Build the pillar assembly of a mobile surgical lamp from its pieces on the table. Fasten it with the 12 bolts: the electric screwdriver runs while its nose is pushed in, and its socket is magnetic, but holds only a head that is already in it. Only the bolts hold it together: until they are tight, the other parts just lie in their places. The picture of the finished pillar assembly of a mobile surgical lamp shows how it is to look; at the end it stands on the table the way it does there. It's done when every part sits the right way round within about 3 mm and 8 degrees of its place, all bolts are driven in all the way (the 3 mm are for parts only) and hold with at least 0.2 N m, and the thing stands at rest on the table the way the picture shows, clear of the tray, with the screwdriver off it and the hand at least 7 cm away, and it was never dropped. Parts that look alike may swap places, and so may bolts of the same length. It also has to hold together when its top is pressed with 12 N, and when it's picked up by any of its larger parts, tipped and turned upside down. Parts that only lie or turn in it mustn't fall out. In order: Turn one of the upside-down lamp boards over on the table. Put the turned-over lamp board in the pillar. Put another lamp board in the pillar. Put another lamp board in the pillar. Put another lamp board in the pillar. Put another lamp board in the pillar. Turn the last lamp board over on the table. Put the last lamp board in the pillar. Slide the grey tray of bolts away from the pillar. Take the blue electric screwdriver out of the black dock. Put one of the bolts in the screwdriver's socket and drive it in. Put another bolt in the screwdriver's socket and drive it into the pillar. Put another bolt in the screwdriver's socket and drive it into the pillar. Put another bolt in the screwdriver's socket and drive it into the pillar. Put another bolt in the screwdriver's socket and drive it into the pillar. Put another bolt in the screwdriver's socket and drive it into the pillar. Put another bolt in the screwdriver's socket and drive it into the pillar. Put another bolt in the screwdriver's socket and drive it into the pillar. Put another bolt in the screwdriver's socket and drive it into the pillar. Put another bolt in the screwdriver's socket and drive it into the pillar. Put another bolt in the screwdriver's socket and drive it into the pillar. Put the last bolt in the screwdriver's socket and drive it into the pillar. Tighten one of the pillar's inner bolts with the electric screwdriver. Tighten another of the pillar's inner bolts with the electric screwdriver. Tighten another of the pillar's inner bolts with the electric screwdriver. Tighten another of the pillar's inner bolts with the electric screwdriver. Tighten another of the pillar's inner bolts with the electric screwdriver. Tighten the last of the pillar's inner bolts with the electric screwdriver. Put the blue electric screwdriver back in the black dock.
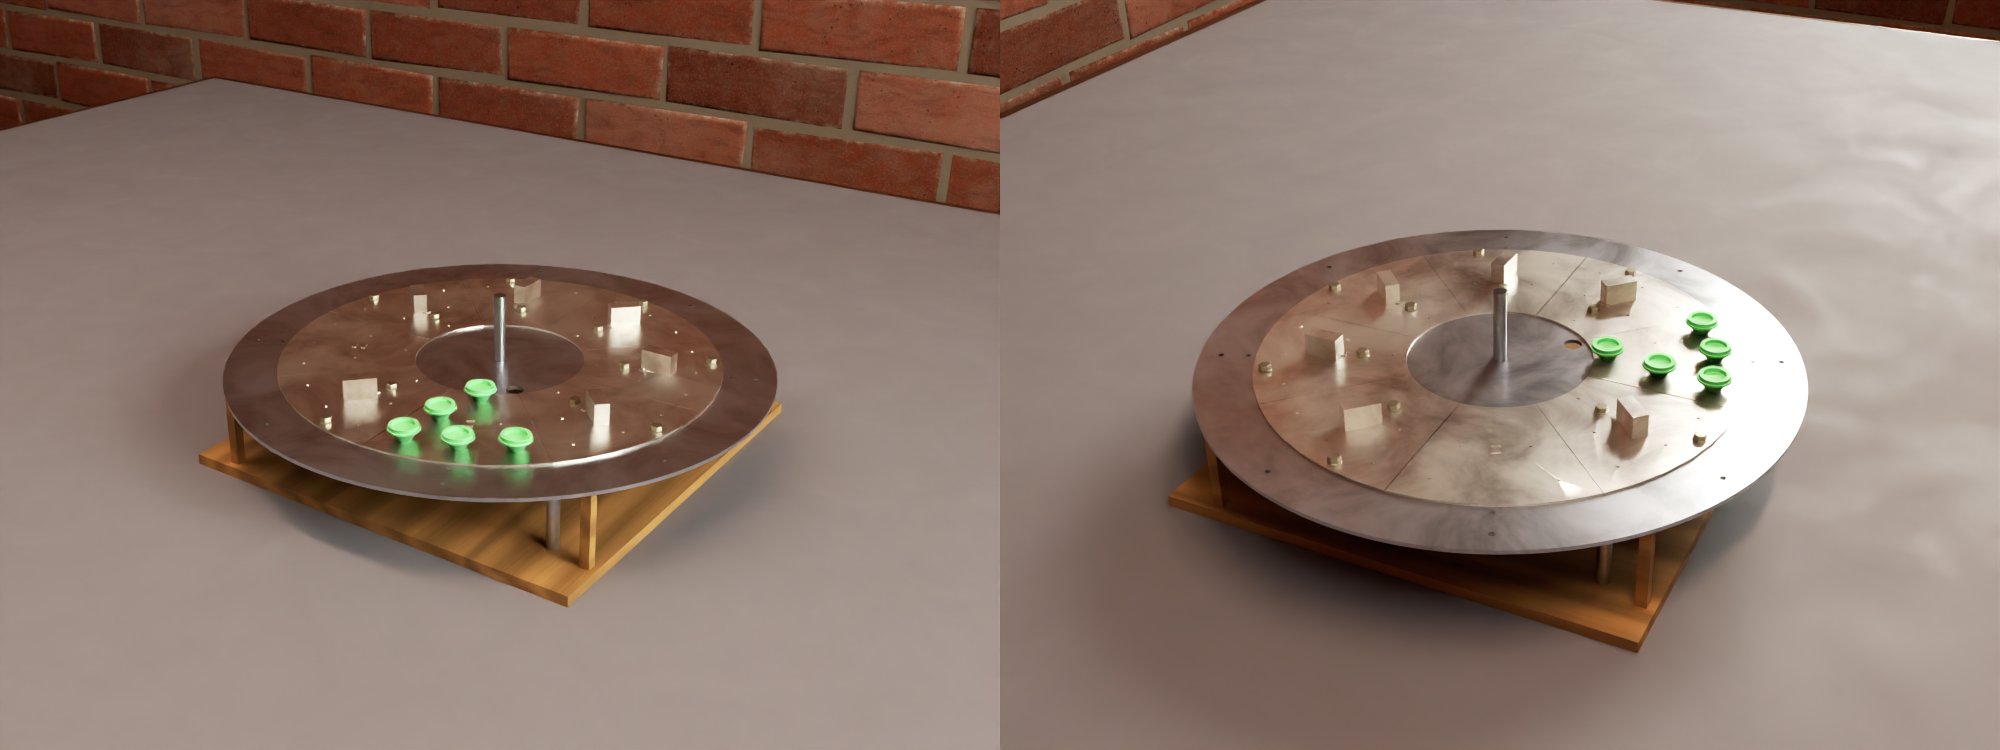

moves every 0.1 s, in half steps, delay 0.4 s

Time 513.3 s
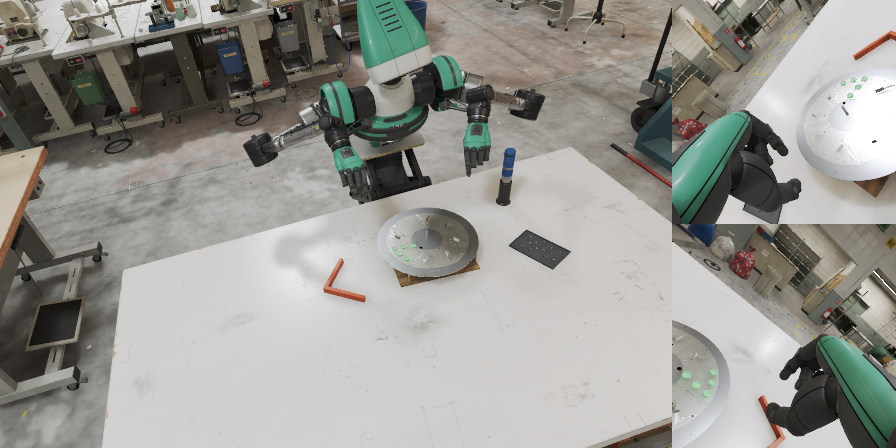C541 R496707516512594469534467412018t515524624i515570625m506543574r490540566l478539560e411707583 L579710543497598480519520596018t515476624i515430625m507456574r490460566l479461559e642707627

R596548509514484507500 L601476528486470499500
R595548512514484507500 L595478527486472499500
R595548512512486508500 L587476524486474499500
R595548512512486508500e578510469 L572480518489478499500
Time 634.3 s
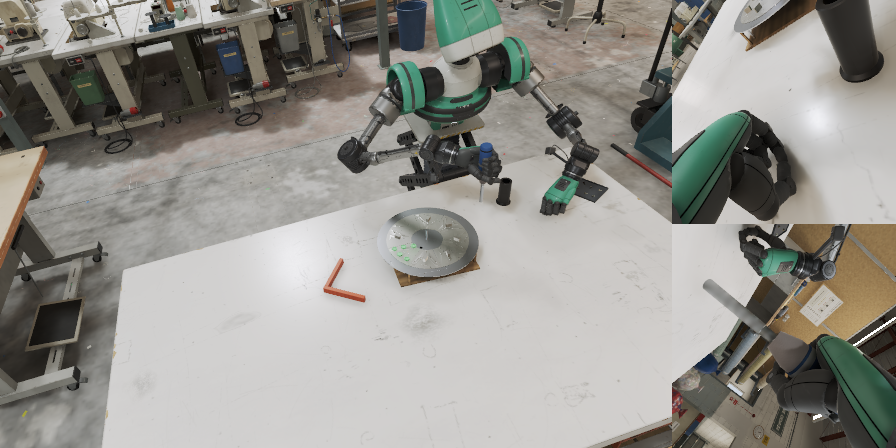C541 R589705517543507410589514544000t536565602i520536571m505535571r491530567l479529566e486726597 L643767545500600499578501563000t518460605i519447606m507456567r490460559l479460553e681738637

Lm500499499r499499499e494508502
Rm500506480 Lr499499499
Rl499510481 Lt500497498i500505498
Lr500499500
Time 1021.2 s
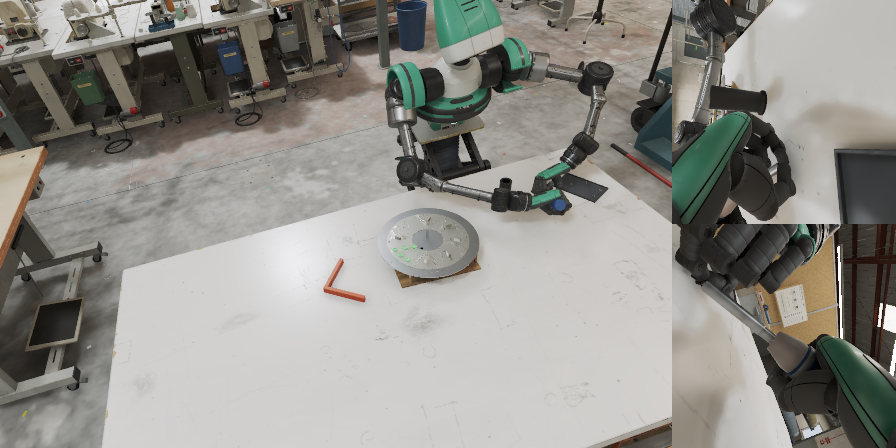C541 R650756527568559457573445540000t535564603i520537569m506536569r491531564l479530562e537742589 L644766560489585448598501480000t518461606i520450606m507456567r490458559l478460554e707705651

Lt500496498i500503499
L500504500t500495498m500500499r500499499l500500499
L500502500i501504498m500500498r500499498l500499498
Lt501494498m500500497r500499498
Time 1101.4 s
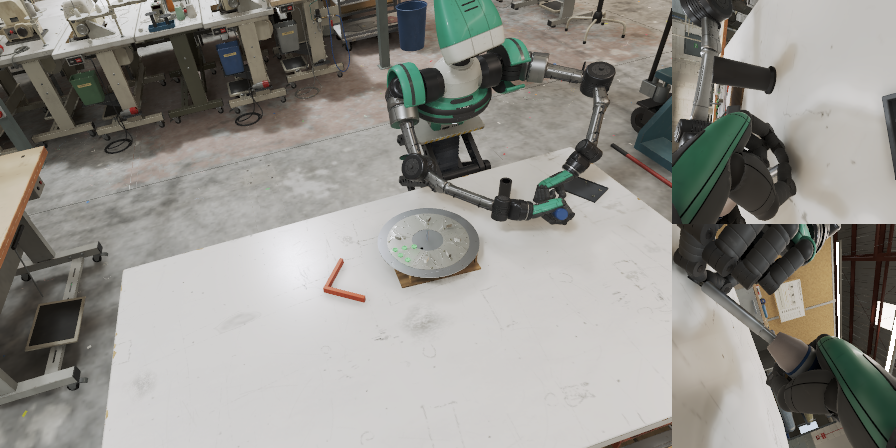C541 R648755515568558455574445539000t535564603i520537569m505536569r491532564l478530562e541737586 L642766548490585448598500481000t518461606i520448608m507455563r490457556l478458551e702700638

Lt500504500i499491501m500501506r501503503l501503503
Lt500502500i498492501r500502506l501502505
Lt500501500i498495501m500500506r500501504
Ri501506487m501507488 L500500500i499498501m500501506r500500507l501500506
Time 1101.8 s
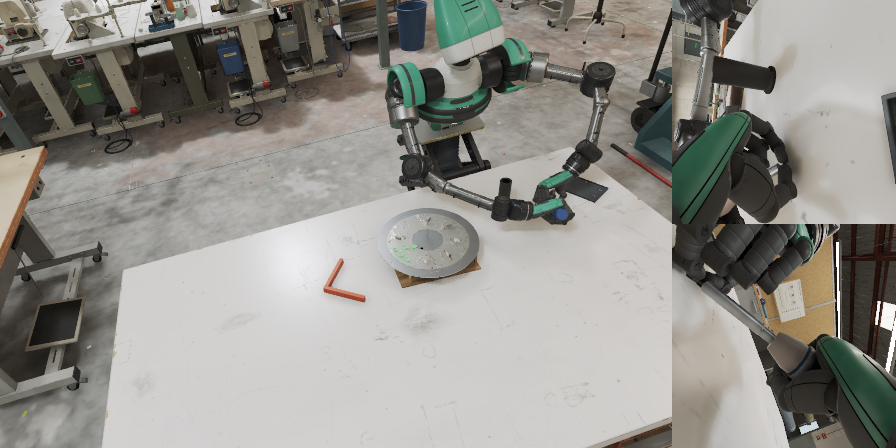C541 R648755515568559456574445539000t535564603i520537569m505536569r491532564l478530562e541737585 L642766548490585448598500481000t518465606i520445607m507455563r490458556l478459551e702700639

Lt500498500i500503500r500500504l501500503
R499494496 Lt501495498i501506498m500500499r500499500l500499500
R497486484 Lt501494498i501507498m500500497r500500497l500500497
R491478474498502501500 Lm500500497r500500497l501500497
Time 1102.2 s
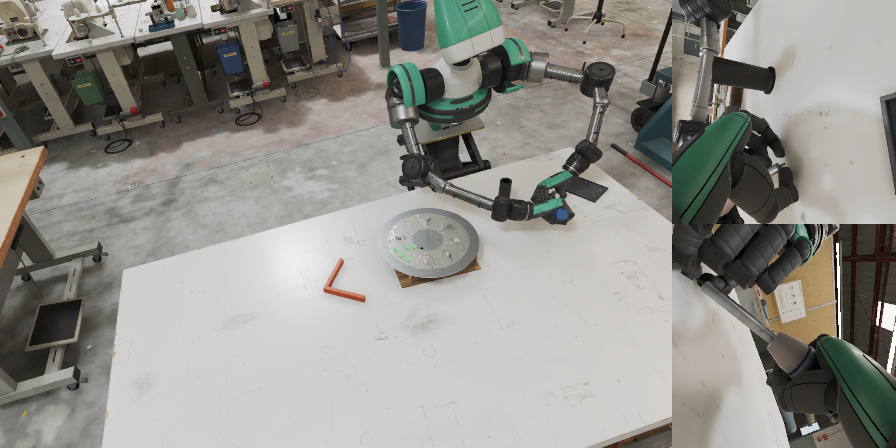C541 R648755515568559456574445539000t535564603i520537569m505536569r491532564l478530562e541737585 L642766548490585448598500481005t517467606i518438607m507456570r490460562l478461556e702700639

R479468468497504503500 Lt499503502i499497502m499500502r500500502l500500502
R464460465493504504500e479476484 L500494503500498500500m500501503r500500502l500500502
R452454464489504506500 L504480505501488502500m500500502r500500502
R445452462488506507500m500506487 L510472510504472502500i500498501m500500502r500500502l500500502
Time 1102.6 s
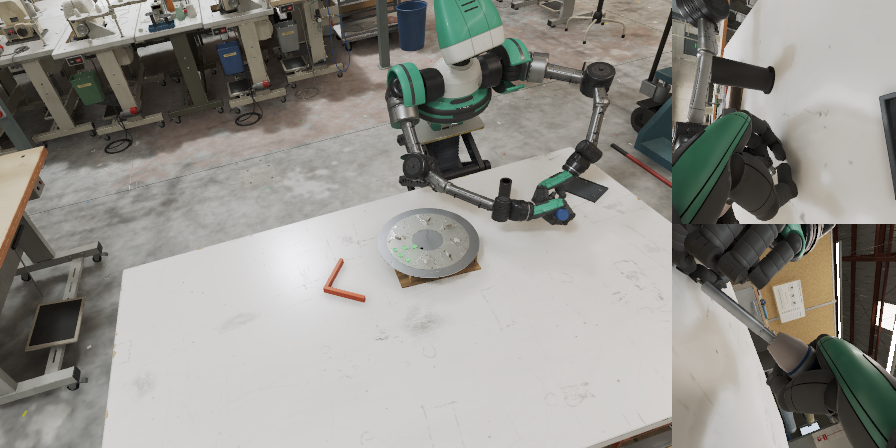C541 R647753513568559456574445539000t535564603i520537569m506536569r491532564l478530562e542736585 L642766548490585448598500481000t518462604i519444606m507457571r490460563l479461556e702700639

R443454462488506507500 L521480519508452504500t500501500e519464536
R441454463489506506500 L528490524511440507500l500500501
R446460469489506506500 L528494524509440508500
R453466474488506507500e465484490 L526498522511444507500e508454525
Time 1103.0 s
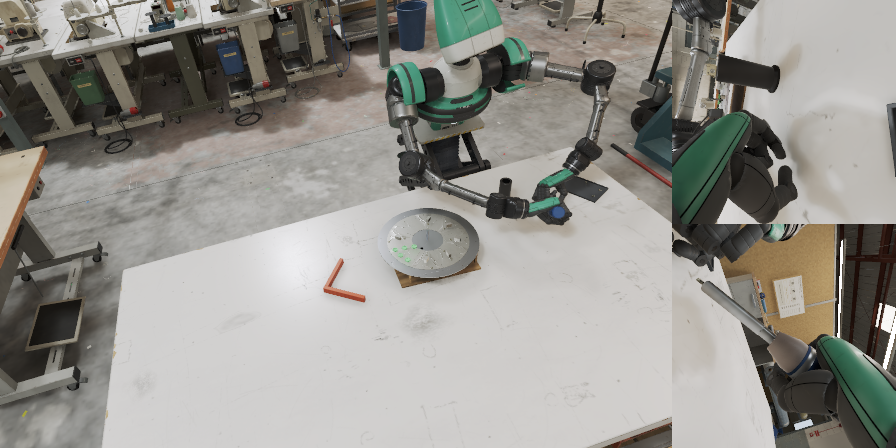C541 R639745505565558450576450540000t535564603i520537569m506536569r491532564l478530562e539732582 L643764549492585448599501487001t517465606i518441608m507457573r490460565l479461558e703698640

R455468477487506506500 L525498521511446507500
R455472480487506506500i501506487m499507488 L524498519511448507500e506490523
R455476483486508509500 L521500519509450505500e511524529
R448474484482510510500 L527500520508444506500
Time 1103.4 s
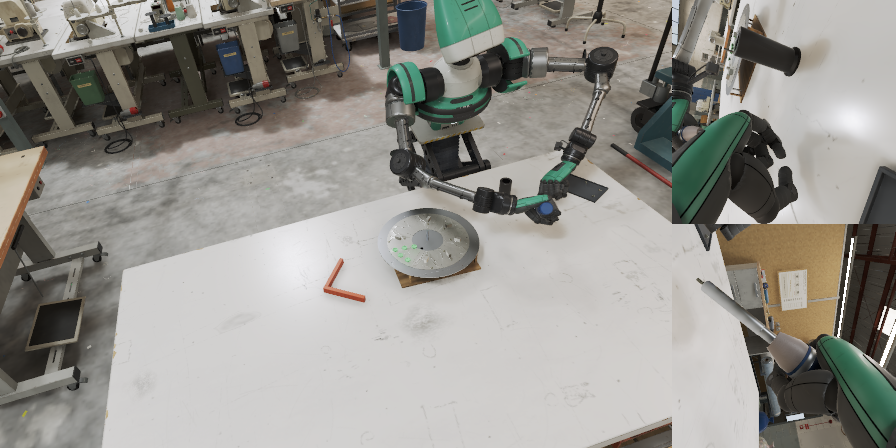C541 R627737497560555442580457541000t535564603i520537569m506536569r491532564l478530562e531728579 L650762553509589455596505529002t517466606i518440608m506457574r490460566l479461560e707691647

R438476484479510512500l501510487 L535500520509434508500
R428468482476512512500m500507488e441488507 L538494521508428509500
R425470484476512512500 L538498523506426511500
R425474484475512513500 L538500523505424512500
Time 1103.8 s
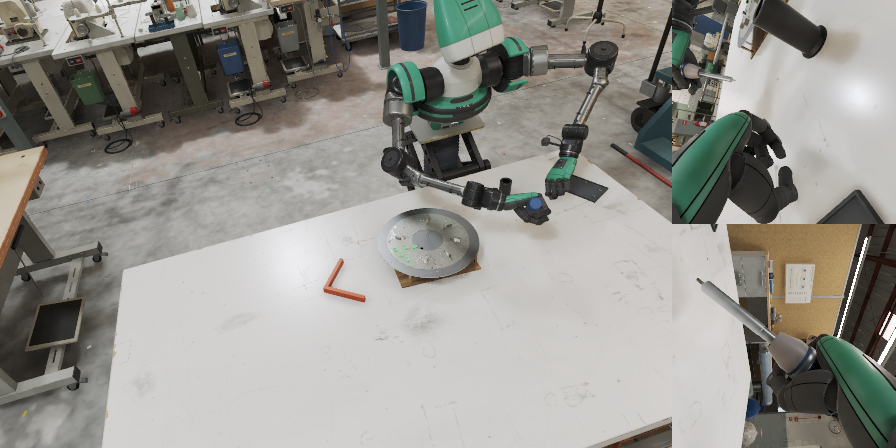C541 R617731492553551433584465541000t535564603i520537569m505536569r491532564l478530562e524726578 L655763558520593468578505562003t517466606i518440608m506457574r490460566l479461560e708688653

R426474483475512513500 L538500523503424513500
R425474482475512513500l500509487e449488516 L539500525503426513500e501502502
R424472480475512513500 L538500531501426514500
R424474480475512513500 L538500531499426514500
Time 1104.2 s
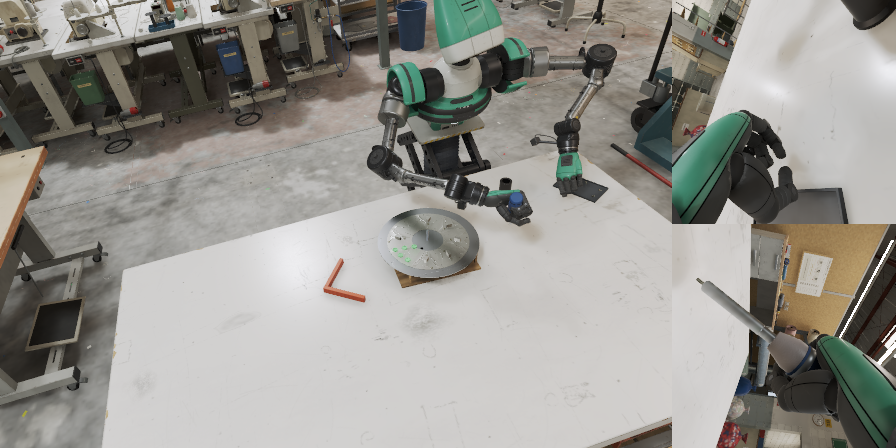C541 R602725488543542420590480538000t535564603i520537569m505536569r491532564l479530562e512725580 L663762563525596485535505593003t517466606i518440608m506457574r490460566l479461560e710692658

R424476480476514512500 L540500529497426513500
R425478479476514512500 L541500528497426513500
R426480476476512512500e467490517 L540500529496426514500e498498494
R433490475479510509500 L539500528496428514500
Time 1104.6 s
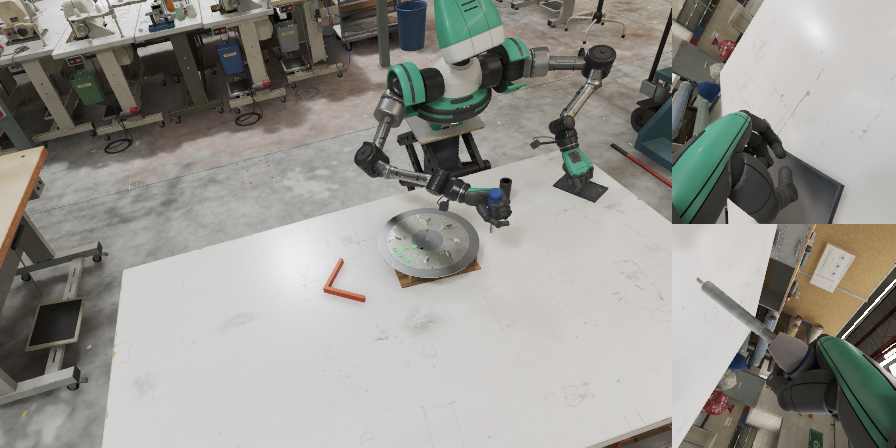C541 R585719483532528409595496532000t535564603i520537569m505536569r491532564l479530562e501723584 L672762569518598498480506598003t517466606i518440608m506457574r490460566l479461560e710694659

R444502476487508506500 L536500528496432514500
R462516482494504505500m501507488 L530504524498442510500
R481520490 L524502519498456507500
R496520498 L514502514499472506500
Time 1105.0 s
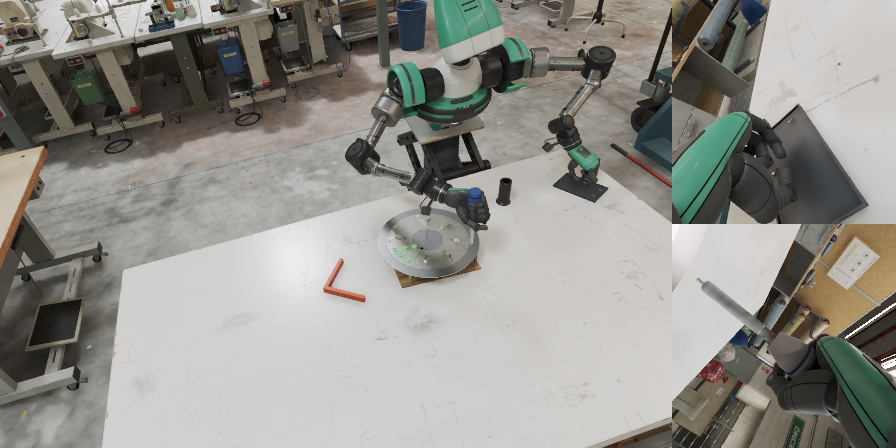C541 R567714477520511403597511522000t535564603i520537569m505536569r491532564l479530562e492721588 L681762576507600501427504569003t517466606i518440608m506457574r490460566l479461560e710695660

hold
hold
R498498501
Rm500507488 L500498500500498500500
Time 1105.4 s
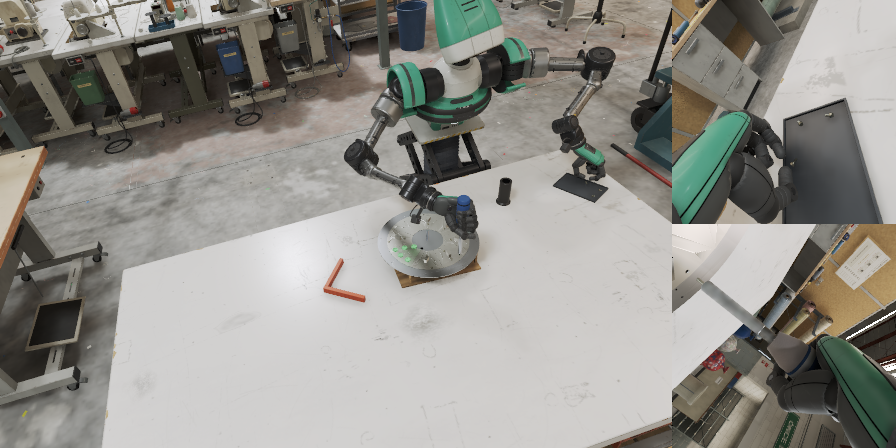C541 R562718475519508402597514520000t535564603i520537569m506536569r491532564l479530562e492723589 L686763580500600500409500542003t517466606i518440608m506457574r490460566l479461560e710695660

hold
L501498502500500500500
L500500503
hold
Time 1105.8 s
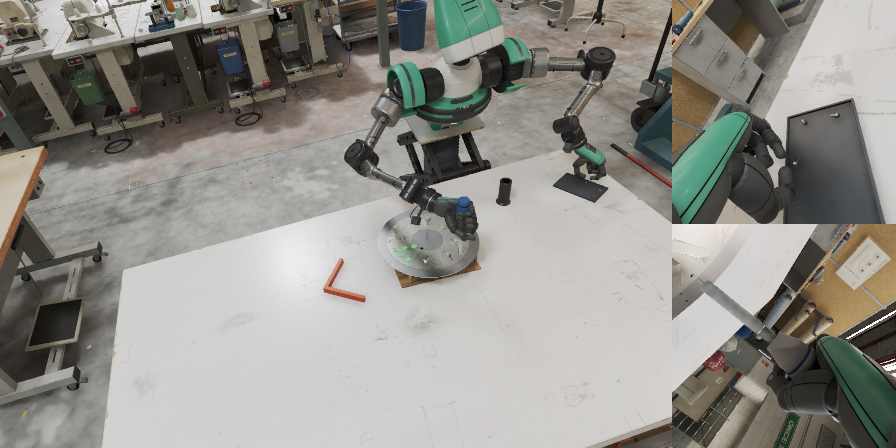C541 R561719475519508402597513520000t535564603i520537569m506536569r491532564l479530562e492724590 L686763580500600500408500540003t517466606i518440608m506457574r490460566l479461560e710696660

Rl500509487
Rm499507489
Ri501506486
L500498500
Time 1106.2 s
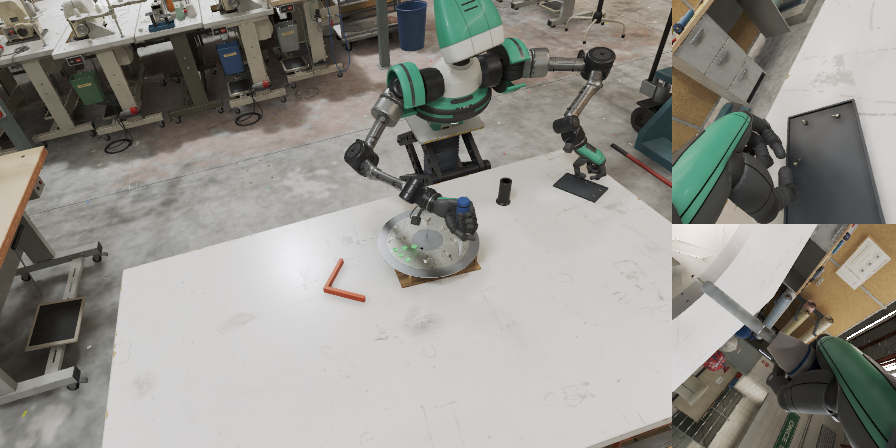C541 R561719475519508402597513520000t535564603i520537569m505536569r491532564l478530562e492724590 L686763580500600500408499539003t517466606i518440608m506457574r490460566l479461560e710696659

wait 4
Rm500507488
hold
R500500500
R500502500
R500502500
R500502500r498510491
R498500501
Rm501507488
R498498501
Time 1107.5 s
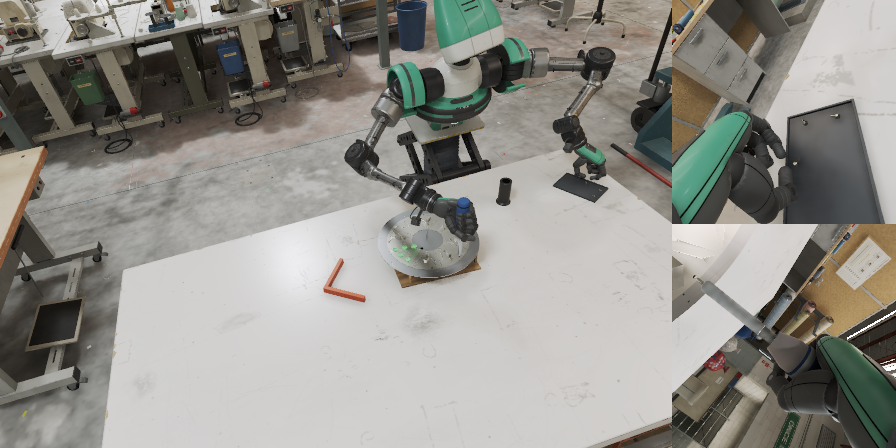C541 R561719474519508402597513520000t535564603i520537569m505536569r491532564l478530562e492724590 L686763580500600500408500539003t517466606i518440608m506457574r490460566l479461560e710696659

R500500500r499510491
R503500500i501506487
hold
hold
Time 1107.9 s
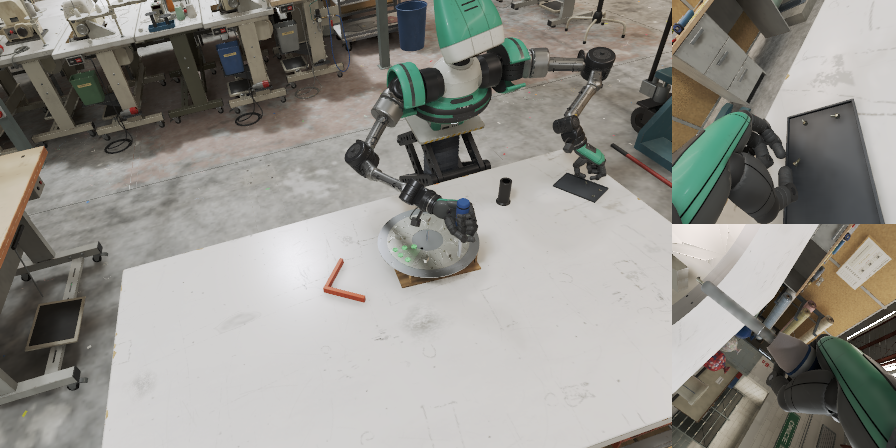C541 R561720474519508402597513520000t535564603i520537569m506536569r490531564l478530562e493724590 L686763580500600500408500539003t517466606i518440608m506457574r490460566l479461560e710696659

R501500502m500507488
hold
R498498501
hold
hold
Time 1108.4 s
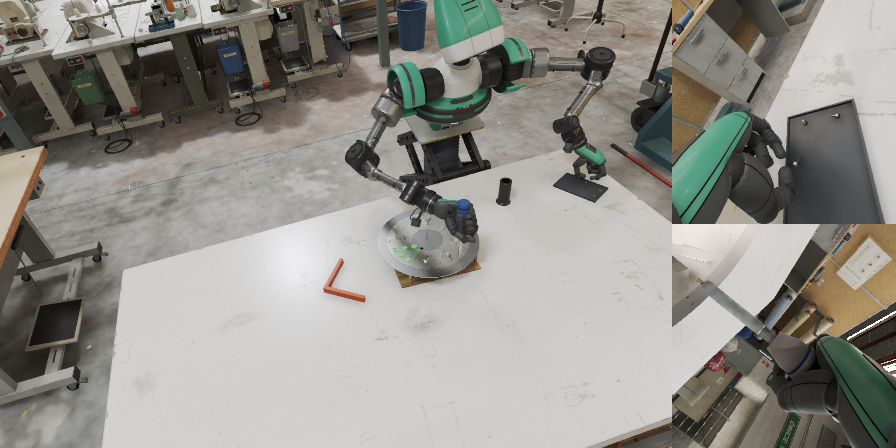C541 R562721474519509402597513520000t535564603i520537569m506536569r491531564l478530562e493724590 L686763580500600500408499539003t517466606i518440608m506457574r490460566l479461560e710696659

R500498500
hold
Rm499507488
hold
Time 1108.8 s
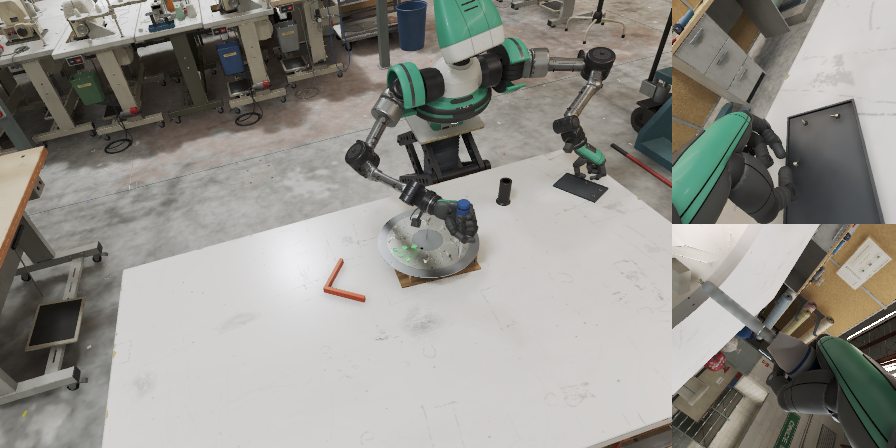C541 R562721474519508402597513520000t535564603i520537569m506536569r491531564l478530562e493725590 L686763580500600500408500539003t517466606i518440608m506457574r490460566l479461560e710696659

Ri500507487
R500498503
hold
R500500503m500507488
hold
R498500501r499510491
R500500500
Ri501506487
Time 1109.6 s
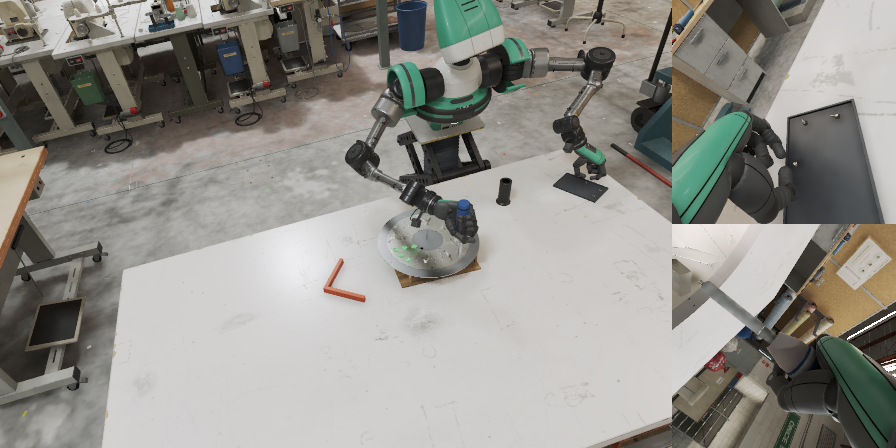C541 R562721474519508402597513520000t535564603i520537569m505536569r491531564l478530562e493725590 L686763580500600500408499539003t517466606i518440608m506457574r490460566l479461560e710696659

hold
hold
hold
Rm501507488
hold
